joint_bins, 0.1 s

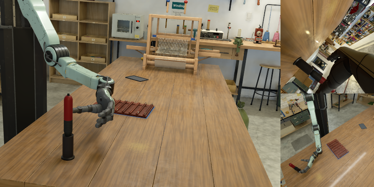R joints -29 33 49 -87 -53 3, 801 146 135, 48 -87 -8, 87 48 -11, 115, tips 20 -13 148, 27 120 151, 6 126 150, -16 127 146. Torso joints 640. Base. Camera 1913 -158 566, -87 40 -28, 40 91 7

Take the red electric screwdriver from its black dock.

128 128 128 128 128 128 255 128 128 128 128 128 128 128 128 128 128 128 128 128 128 128 128
